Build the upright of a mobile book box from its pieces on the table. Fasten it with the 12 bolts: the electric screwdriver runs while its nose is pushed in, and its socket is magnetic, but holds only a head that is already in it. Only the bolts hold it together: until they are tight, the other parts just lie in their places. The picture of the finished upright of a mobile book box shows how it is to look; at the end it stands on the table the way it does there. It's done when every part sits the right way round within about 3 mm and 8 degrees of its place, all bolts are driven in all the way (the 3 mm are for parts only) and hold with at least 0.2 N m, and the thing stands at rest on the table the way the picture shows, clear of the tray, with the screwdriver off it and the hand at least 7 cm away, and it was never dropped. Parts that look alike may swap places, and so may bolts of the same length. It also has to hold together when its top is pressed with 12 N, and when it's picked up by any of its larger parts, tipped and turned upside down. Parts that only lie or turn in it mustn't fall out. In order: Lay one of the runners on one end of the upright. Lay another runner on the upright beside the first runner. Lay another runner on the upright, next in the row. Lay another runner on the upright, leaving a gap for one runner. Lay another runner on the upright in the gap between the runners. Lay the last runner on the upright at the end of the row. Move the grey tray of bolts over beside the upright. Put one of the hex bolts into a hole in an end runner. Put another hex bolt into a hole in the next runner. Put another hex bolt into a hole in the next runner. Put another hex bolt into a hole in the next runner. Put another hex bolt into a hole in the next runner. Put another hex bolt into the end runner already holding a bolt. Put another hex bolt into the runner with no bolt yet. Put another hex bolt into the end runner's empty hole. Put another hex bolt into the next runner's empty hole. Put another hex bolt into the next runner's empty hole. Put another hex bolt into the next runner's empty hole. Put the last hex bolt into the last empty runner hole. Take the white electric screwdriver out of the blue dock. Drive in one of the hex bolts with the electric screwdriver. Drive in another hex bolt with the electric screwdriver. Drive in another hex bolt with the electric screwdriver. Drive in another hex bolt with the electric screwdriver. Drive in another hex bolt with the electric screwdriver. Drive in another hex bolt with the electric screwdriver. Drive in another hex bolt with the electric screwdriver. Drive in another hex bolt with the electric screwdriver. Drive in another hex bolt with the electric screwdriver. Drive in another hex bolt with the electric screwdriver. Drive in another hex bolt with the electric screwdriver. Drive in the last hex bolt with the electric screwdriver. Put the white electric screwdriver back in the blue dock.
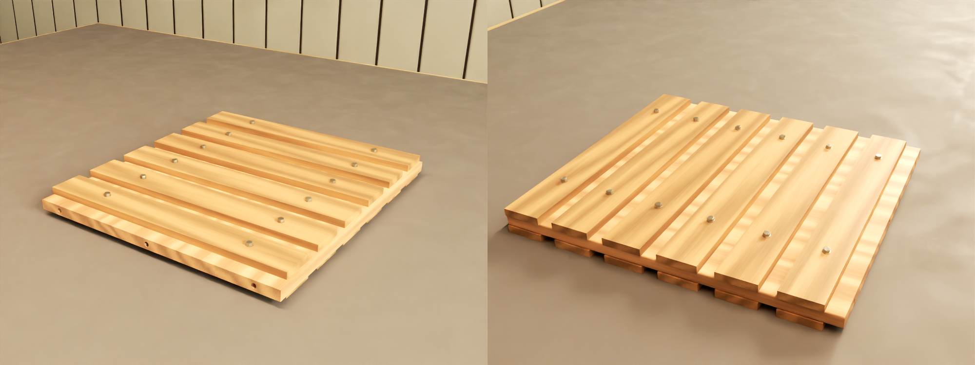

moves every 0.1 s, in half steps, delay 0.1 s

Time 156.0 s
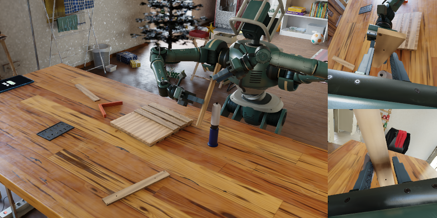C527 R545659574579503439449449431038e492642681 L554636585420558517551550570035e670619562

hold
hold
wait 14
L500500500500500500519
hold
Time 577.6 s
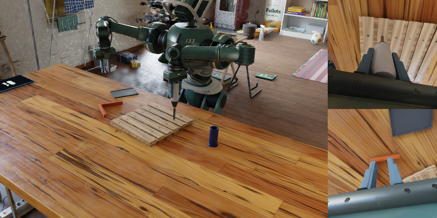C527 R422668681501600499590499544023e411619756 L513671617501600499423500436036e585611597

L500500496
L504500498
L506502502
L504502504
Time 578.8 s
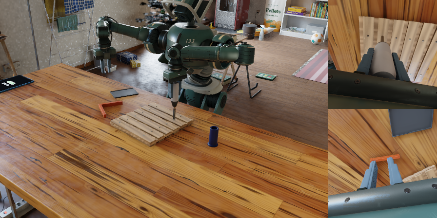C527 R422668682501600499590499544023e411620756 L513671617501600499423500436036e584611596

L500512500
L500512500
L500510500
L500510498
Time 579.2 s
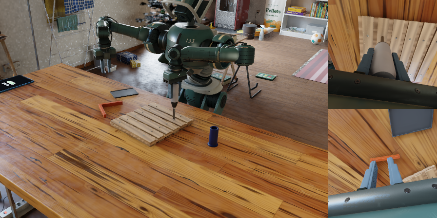C527 R422668682501600499590499544023e411619756 L513672617501600499423500436036e584612596

hold
hold
hold
hold
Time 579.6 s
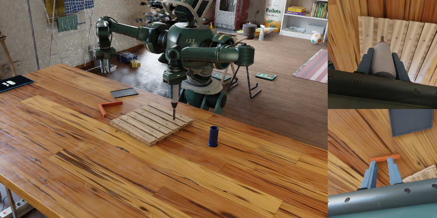C527 R422668682501600499590499544023e411620756 L513672617501600499423500436036e584612596

hold
hold
L500506500
L500508500
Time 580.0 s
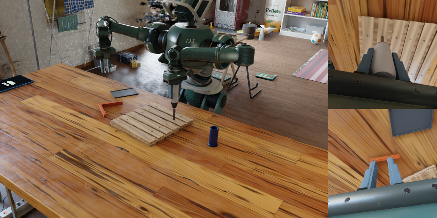C527 R422668682501600499590499544023e411620756 L513672617501600499423500436036e584612596

hold
hold
hold
hold
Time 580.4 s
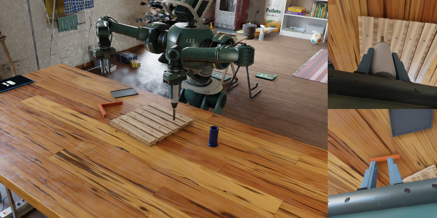C527 R422668682501600499590499544023e411620756 L513673617501600499423500436036e584612596

hold
L500508500
hold
hold
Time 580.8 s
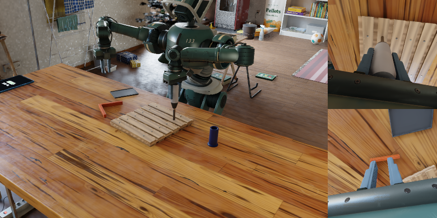C527 R422668682501600499590499544023e411620756 L513673617501600499423500436036e584612596

L500508500
hold
hold
hold
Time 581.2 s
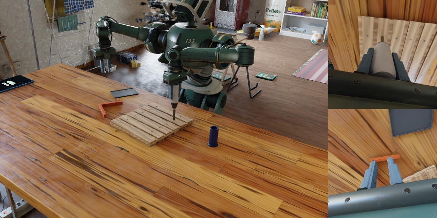C527 R422668682501600499590499544023e411620756 L513673617501600498423500436036e584613596

hold
L500508498
hold
hold
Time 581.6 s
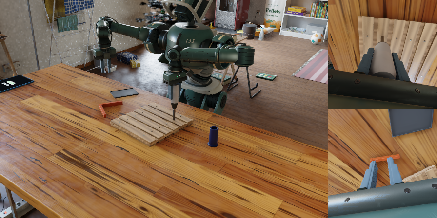C527 R422668682501600499590499544023e411620756 L513673617501600499423500436036e584613596

hold
hold
hold
hold
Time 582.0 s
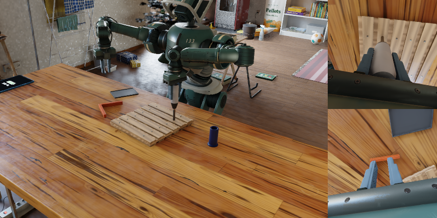C527 R422668682501600499590499544023e411620756 L513673617501600499423500436036e584613596

L500508500
hold
hold
L500508498
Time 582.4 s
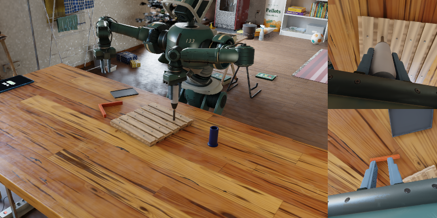C527 R422668682501600499590499544023e411620756 L513674617501600499423500436036e584613596

hold
hold
hold
hold
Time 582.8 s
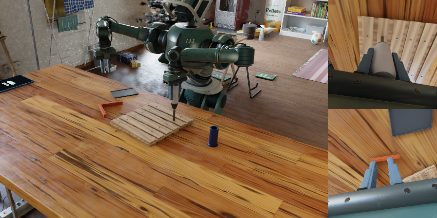C527 R422668682501600499590499544023e411620756 L513674617501600499423500436036e584613596

hold
hold
hold
hold
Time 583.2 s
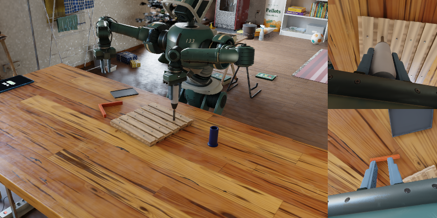C527 R422668682501600499590499544023e411620756 L513674617501600499423500436036e584613596

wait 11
L500498500
L500484500
L508476506
L519470519
L531476531
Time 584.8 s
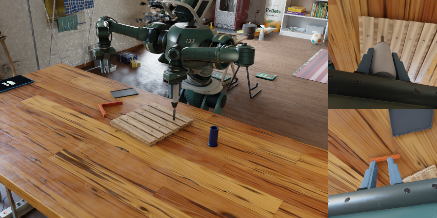C527 R422668681501600499590499544023e411620756 L514671617501600499423500436036e585612596

L538488538e528488507
L533498533
L521506525
L509508512
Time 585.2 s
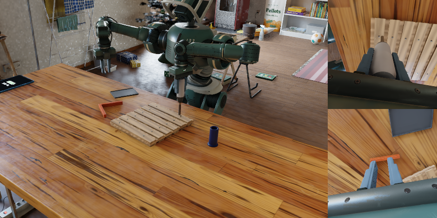C527 R422668681501600499590499544023e411620756 L521669625501600499423500436036e590610598

L502508504
L500506500
L500506500
L500504498
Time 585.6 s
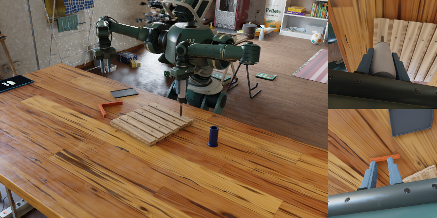C527 R422668681501600499590499544023e411620756 L522671626501600499423500436036e590611597

L498500498
hold
L502500498
L504500500
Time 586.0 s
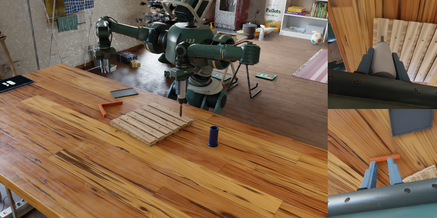C527 R422668681501600499590499544023e411620756 L522671626501600499423500436036e590611597

L502500502
L500500504
L498500506500500500500
L496500504
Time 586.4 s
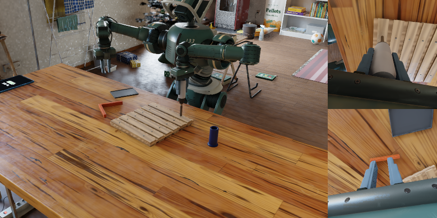C527 R422668681501600499590499544023e411620756 L522671626501600498423500436036e590611597

hold
hold
hold
L500502498
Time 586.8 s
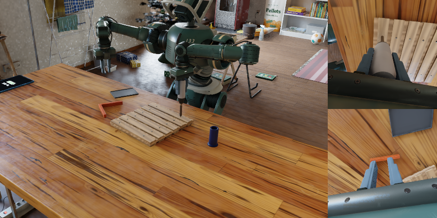C527 R422668681501600499590499544023e411620756 L522671627501600498423500436036e589611597

L500506498
L500508500
L500510500
L500512500
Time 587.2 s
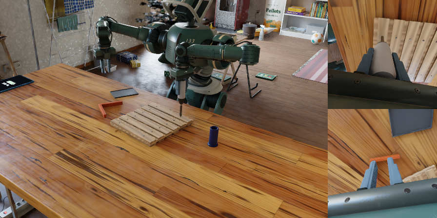C527 R422668682501600499590499544023e411619756 L522671626501600499423500436036e590611597

L500510500
L500508500
hold
hold
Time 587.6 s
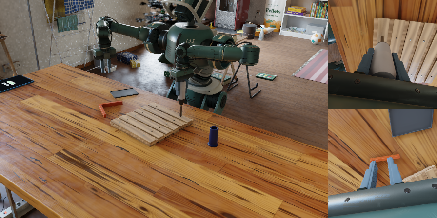C527 R422668682501600499590499544023e411620756 L522672627501600498423500436036e590612597

hold
hold
hold
hold
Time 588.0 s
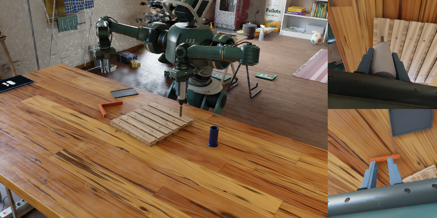C527 R422668682501600499590499544023e411620756 L522673627501600498423500436036e590612597

hold
hold
L500508498
hold
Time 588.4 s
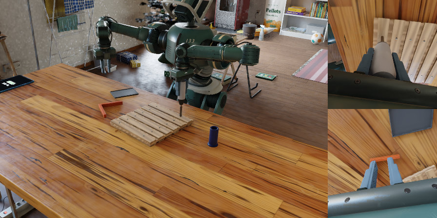C527 R422668682501600499590499544023e411620756 L522673626501600498423500436036e590612597

hold
hold
hold
hold
